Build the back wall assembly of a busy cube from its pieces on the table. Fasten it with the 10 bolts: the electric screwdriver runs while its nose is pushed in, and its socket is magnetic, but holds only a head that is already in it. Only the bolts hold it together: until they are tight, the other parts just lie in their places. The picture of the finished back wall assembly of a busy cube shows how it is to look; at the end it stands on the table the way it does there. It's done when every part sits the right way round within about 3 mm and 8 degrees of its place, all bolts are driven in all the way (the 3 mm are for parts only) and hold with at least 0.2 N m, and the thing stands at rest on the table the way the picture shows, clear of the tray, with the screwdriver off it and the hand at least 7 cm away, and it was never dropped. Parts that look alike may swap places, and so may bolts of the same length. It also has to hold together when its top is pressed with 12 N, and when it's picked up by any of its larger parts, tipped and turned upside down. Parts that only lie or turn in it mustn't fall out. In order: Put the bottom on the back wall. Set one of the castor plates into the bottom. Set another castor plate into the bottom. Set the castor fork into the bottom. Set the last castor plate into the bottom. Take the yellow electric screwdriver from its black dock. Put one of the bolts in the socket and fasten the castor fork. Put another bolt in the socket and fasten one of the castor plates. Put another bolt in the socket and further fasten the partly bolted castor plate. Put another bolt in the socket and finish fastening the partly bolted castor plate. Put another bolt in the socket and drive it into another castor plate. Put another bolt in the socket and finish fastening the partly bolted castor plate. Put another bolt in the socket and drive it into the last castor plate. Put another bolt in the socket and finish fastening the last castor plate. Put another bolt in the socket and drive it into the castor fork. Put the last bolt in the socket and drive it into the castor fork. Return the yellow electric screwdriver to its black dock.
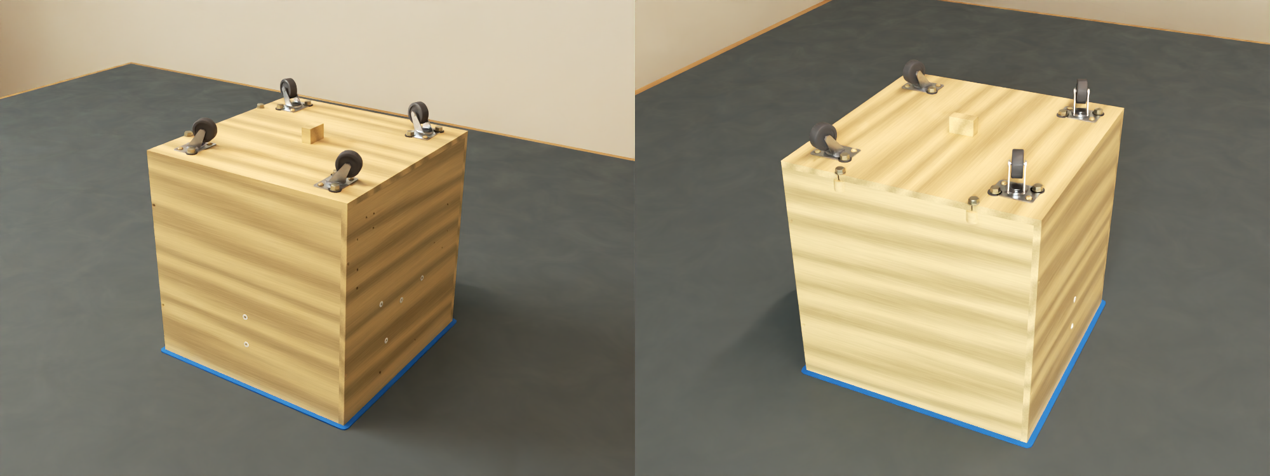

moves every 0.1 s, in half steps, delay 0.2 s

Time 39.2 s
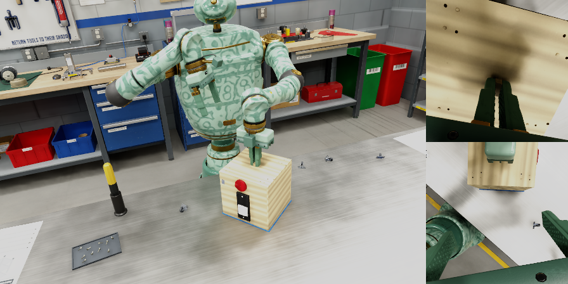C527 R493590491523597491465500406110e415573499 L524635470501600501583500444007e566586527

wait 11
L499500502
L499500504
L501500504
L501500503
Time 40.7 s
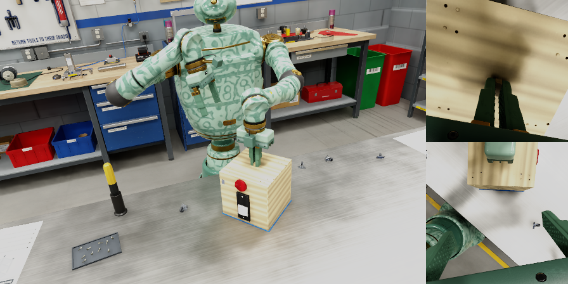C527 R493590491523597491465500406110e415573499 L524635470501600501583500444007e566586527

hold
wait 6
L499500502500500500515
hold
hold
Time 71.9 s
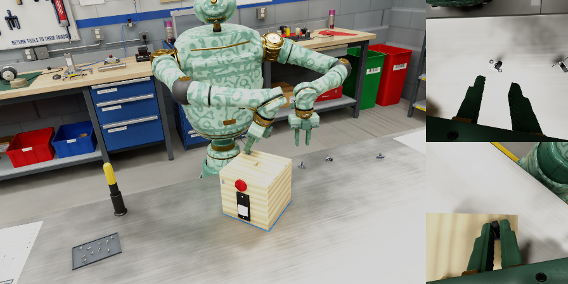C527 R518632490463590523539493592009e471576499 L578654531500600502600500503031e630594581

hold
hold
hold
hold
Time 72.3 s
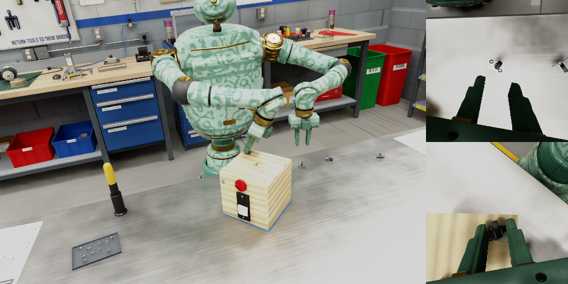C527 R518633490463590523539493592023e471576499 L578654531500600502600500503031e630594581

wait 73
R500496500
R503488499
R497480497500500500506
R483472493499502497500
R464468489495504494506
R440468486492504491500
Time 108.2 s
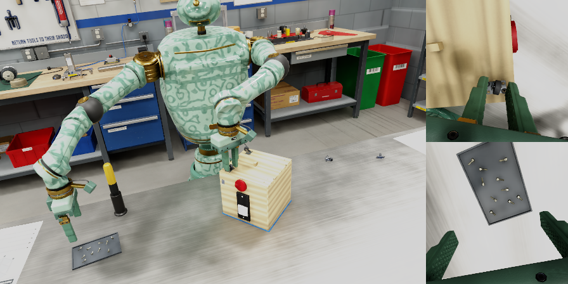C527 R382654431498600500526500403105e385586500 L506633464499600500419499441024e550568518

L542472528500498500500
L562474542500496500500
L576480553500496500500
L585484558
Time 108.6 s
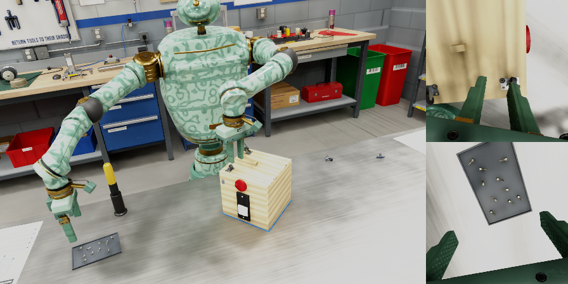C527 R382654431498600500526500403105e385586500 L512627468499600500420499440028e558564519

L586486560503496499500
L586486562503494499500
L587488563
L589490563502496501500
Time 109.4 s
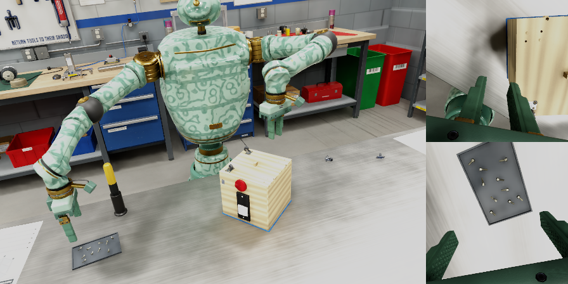C527 R382654431498600500526500403105e385587500 L549622493499600499423499436029e597556540

L592502562503496499500
L592508562500496500500
L588514561500496500500
L586518560503496499503
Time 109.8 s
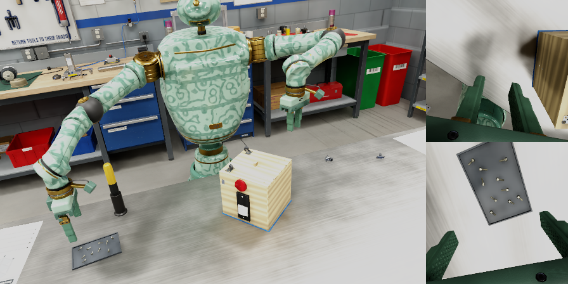C527 R382654431498600500526500403105e385587500 L568623506499600499426499433032e612557558

L584522559503496499500
L584528559501496498495
L582534559501494498500
L578540558
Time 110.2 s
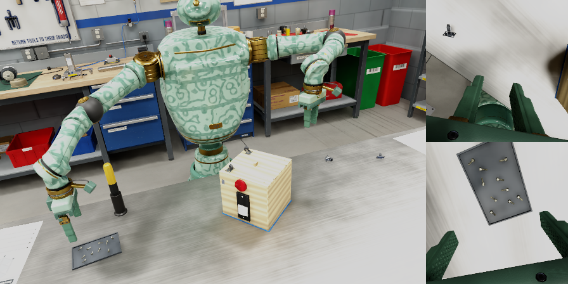C527 R382654431498600500526500403105e385586500 L587627519499600499428499431031e620562578

L573550554501496498500
L568560552501496498500
L556568542500496500500
L541576529
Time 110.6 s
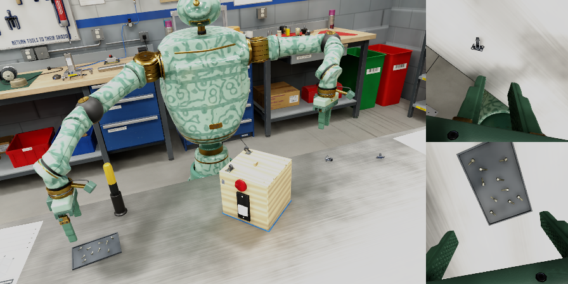C527 R382654431498600500526500403105e385586500 L603637531500600499430499428030e622568596

L528568519
L516550509
L507528504
L502510501
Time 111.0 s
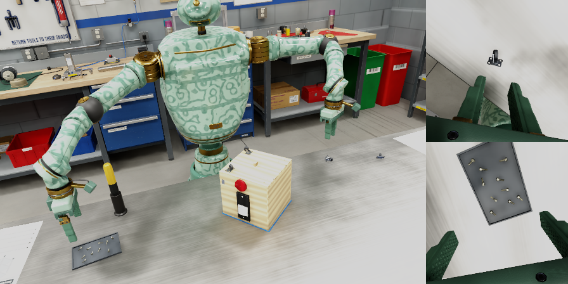C527 R382654431498600500526500403105e385587500 L612652536499600499431499427030e622571602

hold
hold
hold
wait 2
L499500502
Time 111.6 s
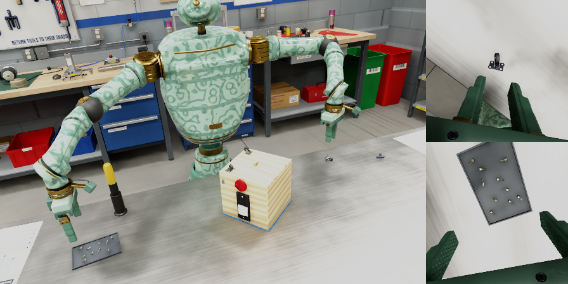C527 R382654431498600500526500403105e385586500 L612655537500600499431499427030e622572602

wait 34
L500500500502498501496
L503510499506496508500
L506524495513494519500
L513542493526490531500
L515552492535488542500
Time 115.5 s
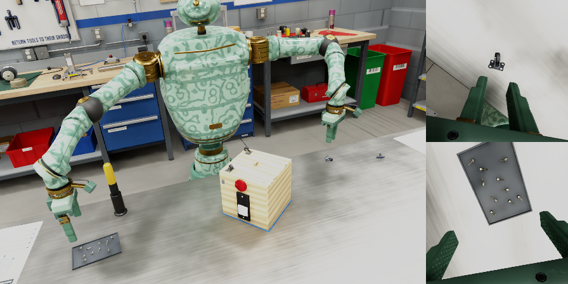C527 R382654431498600500526500403105e385586500 L612656537495600502433498426026e622572600

L514554490536486545500
L514550490534486540503
L511540491525490529500
L506528494516494517500
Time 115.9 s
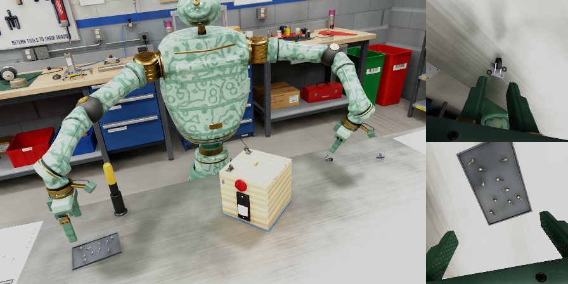C527 R382654431498600500526500403105e385586500 L615668534465590525441499420026e620577582

L504516499508496507496
L502506501502498501500
hold
hold
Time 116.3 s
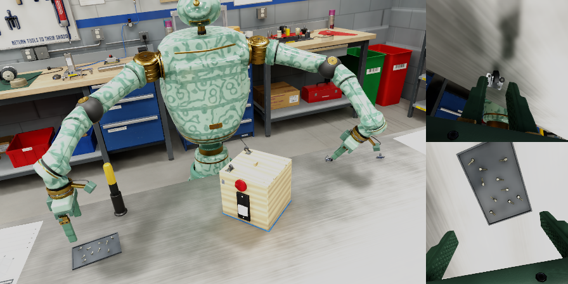C527 R382654431498600500526500403105e385586500 L617673533453582532444501417025e615587568

hold
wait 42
L499500502
L497506503e500512508
L496512507499498502500
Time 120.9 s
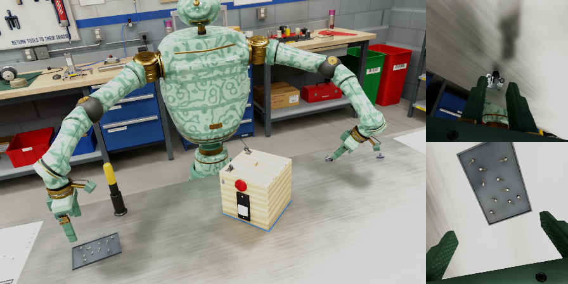C527 R382654431498600500526500403105e385586500 L617673533453582532444501417025e615587568

L493516510
L491516508
L491516508
L491514508
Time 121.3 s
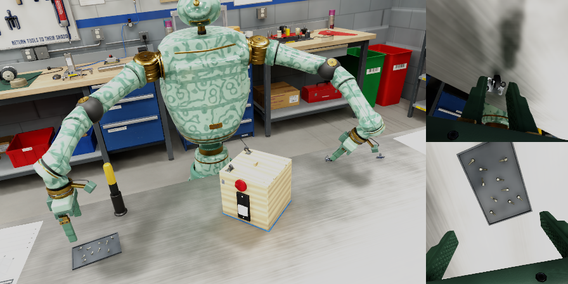C527 R382654431498600500526500403105e385586500 L615676535452582532445500417025e615589569

L494510505
L497504503
L497502501
hold
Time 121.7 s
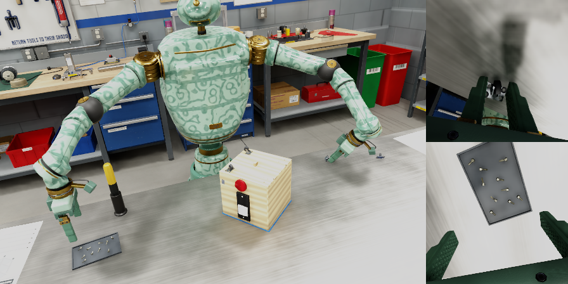C527 R382654431498600500526500403105e385586500 L614679536452582531445500417025e614590570

L500500500500498500475
hold
L500498500500500500500
hold
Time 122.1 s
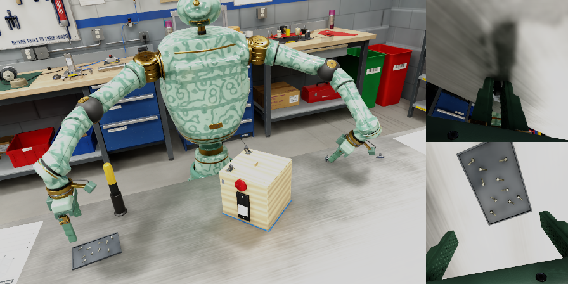C527 R382654431498600500526500403105e385586500 L614679536452582531446500416010e614591570

hold
L499500502
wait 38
L500494500
L498488499498502499500
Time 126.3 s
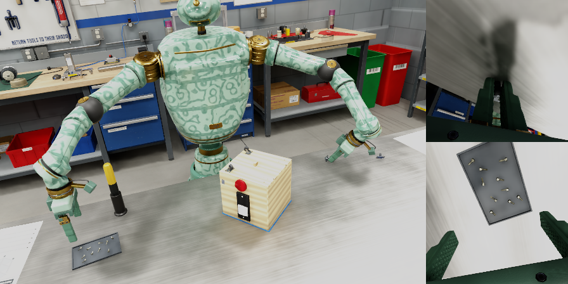C527 R382654431498600500526500403105e385586500 L614679536452582531445500416010e614591570

L492478493492512504500
L483464482485524508500
L469454472477538512500
L459448462469550518500
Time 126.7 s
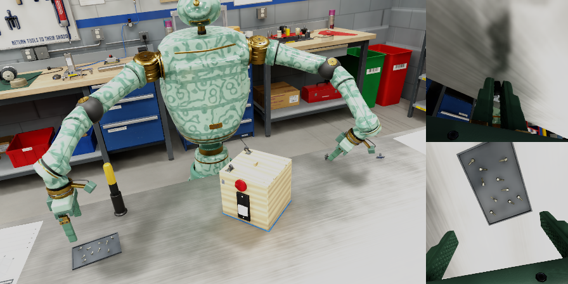C527 R382654431498600500526500403105e385586500 L613676535453583531440496420010e615589571

L452446458464558520500
L451446456462562520500
L448448452463564518500
L446450450463564518500
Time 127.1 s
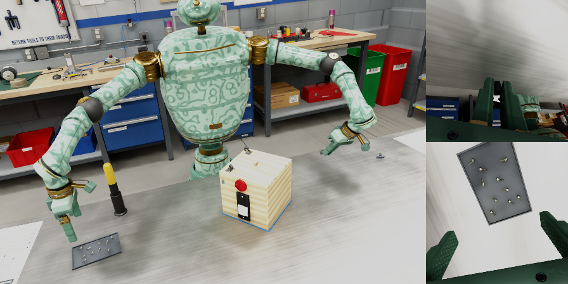C527 R382654431498600500526500403105e385586500 L604665525454584529417471453010e617584572

L446452450465564519500
L446454452465564519500
L444456451466564517500
L442456451466566517500
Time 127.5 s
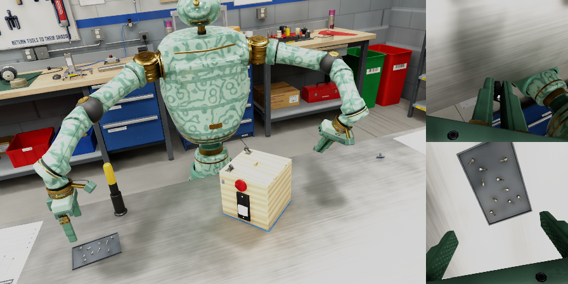C527 R382654431498600500526500403105e385586500 L592654514456586527412453507010e616583568

L443458449466566517500
L444462449466566515500
L443464447466566515500
L442464444468566515500
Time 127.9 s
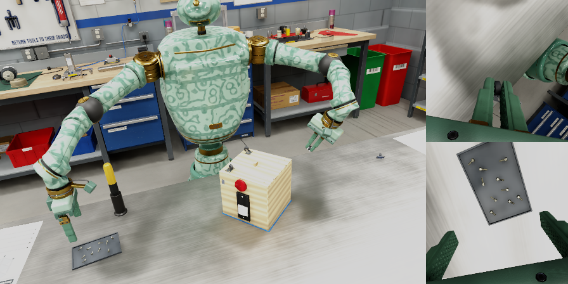C527 R382654431498600500526500403105e385586500 L578645502459587526435452559010e612583561

L442468444468566515500
L442470444467566513500
L442472444467566513500
L440474444469566511500
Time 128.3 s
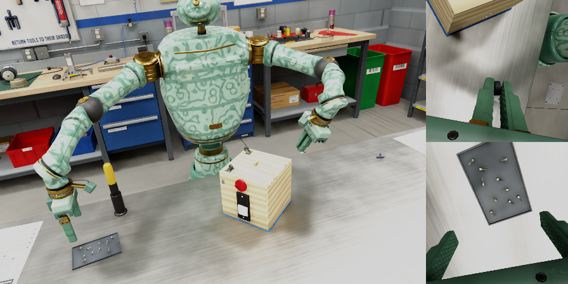C527 R382654431498600500526500403105e385586500 L565637490461589524479466592010e605584550

L439478446474558509500
L439480446479544506500
L449484455486528504500
L462488467493512502500
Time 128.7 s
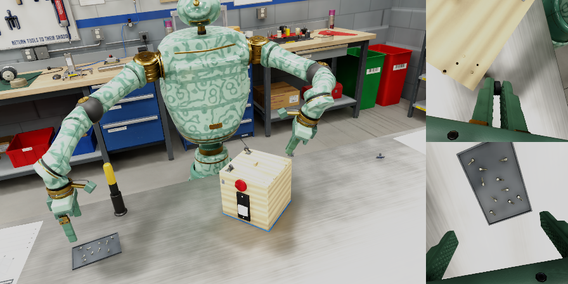C527 R382654431498600500526500403105e385586500 L551632478465591523526486596010e594585538

L479494481
hold
hold
L501498503
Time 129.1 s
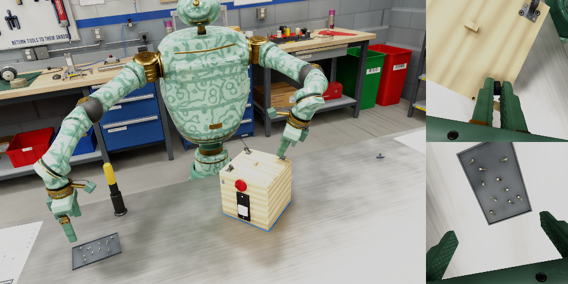C527 R382654431498600500526500403105e385586500 L544630472465591522535491593010e585584531

L499498502
hold
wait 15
L500500500500502500500
L498502499502506501500
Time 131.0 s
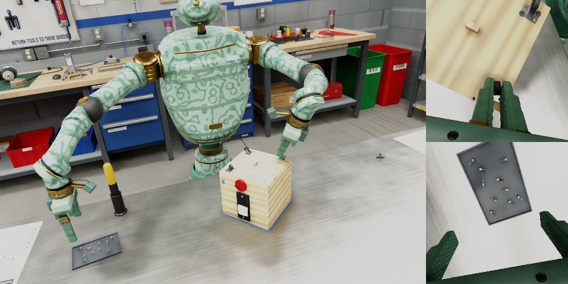C527 R382654431498600500526500403105e385586500 L544630472465591522534491593010e585584531

L497502501504508499500
L497504501506512500500
L497506501506510500500
L500506500504506499500
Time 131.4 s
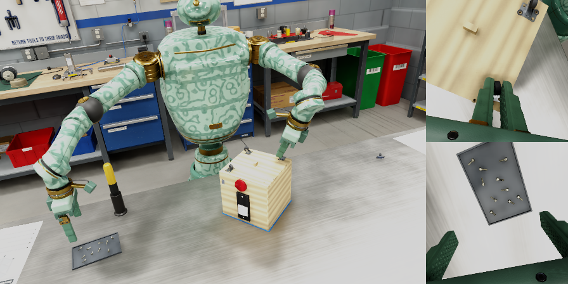C527 R382654431498600500526500403105e385586500 L543630472466591525537489592010e583583530

L499506502503504499500
L501506503
L499504502
L500502500
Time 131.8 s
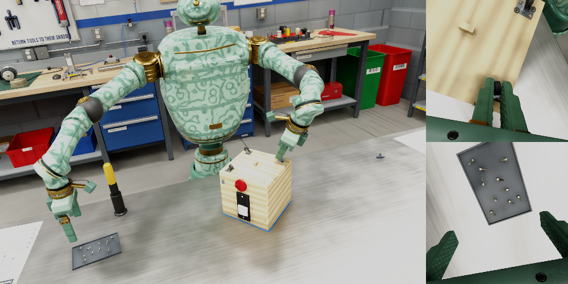C527 R382654431498600500526500403105e385586500 L543632472468590530543485589010e579583528

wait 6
L500500500
hold
hold
hold
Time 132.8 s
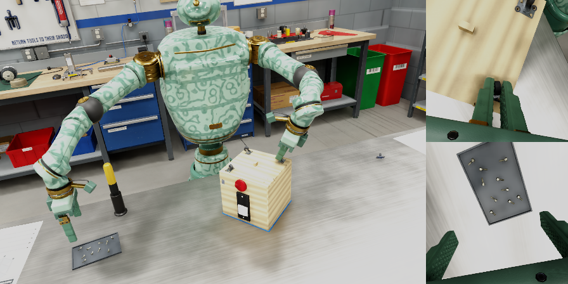C527 R382654431498600500526500403105e385586500 L543632472468590530543485589010e579584528

hold
L499500502500500500515
L499500502500500500514
hold
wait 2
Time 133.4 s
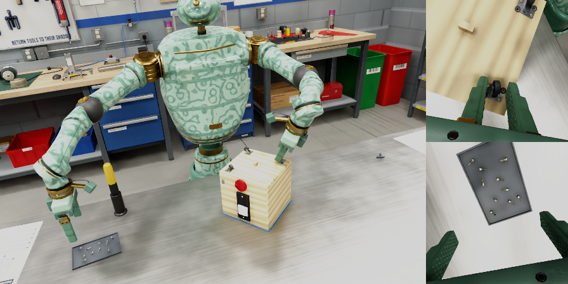C527 R382654431498600500526500403105e385587500 L543633472468590530543485589024e579584528

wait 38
L500498500
L503490499
L506482500500500500504
L520476508501496498500
L538474518502490494500
L563480532501482490500
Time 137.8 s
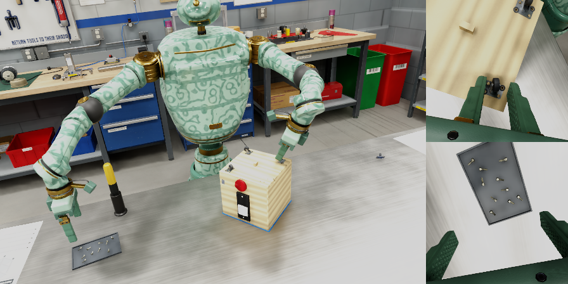C527 R382654431498600500526500403105e385586500 L544630472468590530543485589028e579583528

L581486544500476487500
L593492552500474485500
L598498555502472486500
L599506553502472486500
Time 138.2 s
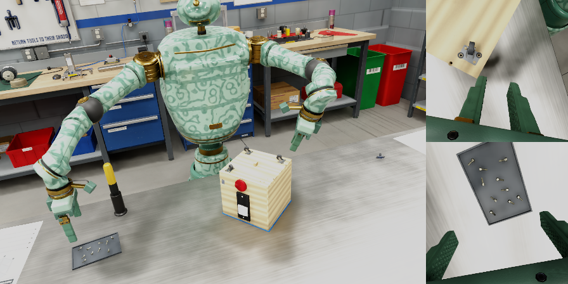C527 R382654431498600500526500403105e385587500 L559627479471592526528482594028e592580535

L599510552502472486500
L597512553500470485500
L595512552500470485504
L595512550500472487500
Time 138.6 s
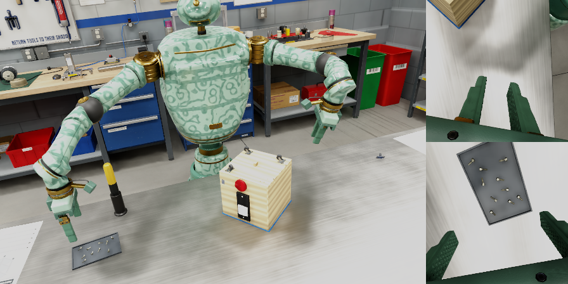C527 R382654431498600500526500403105e385587500 L580628490477595521505480598028e606579550

L598516549500472487500
L598516549498470487500
L597514551498470487500
L595514552497470489500
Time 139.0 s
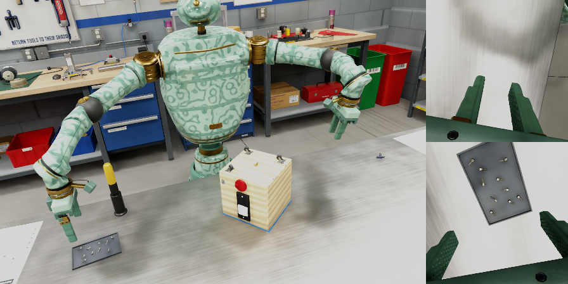C527 R382654431498600500526500403105e385586500 L602632500482597515481481596032e615578565

L591516551495470488503
L591520551495470488500
L594526554495470488500e511492554
L595528552495470490500
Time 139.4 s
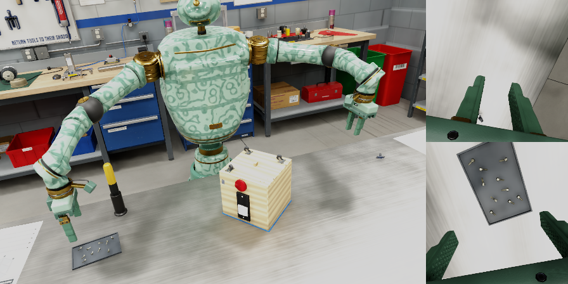C527 R382654431498600500526500403105e385586500 L623635511488599509458487590032e620578578

L597530551495470490503
L596534548495472490495
L592538547494474492500
L583544544495480494500
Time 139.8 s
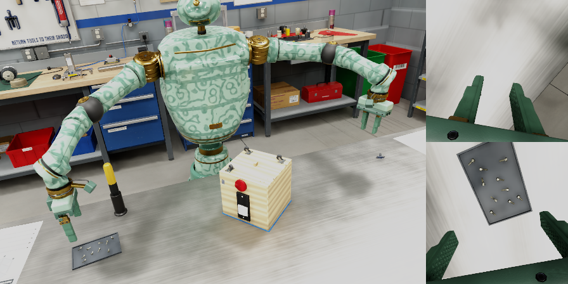C527 R382654431498600500526500403105e386586500 L644642522494600503438493578030e621577589

L570548538495486494500
L549542525
L529528515
L513514506501500498500
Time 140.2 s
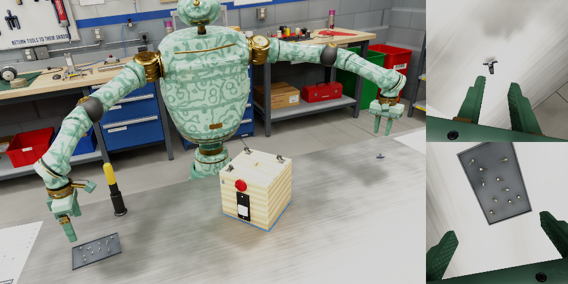C527 R382654431498600500526500403105e385586500 L662651531497600499428498569030e621579591

hold
hold
hold
hold
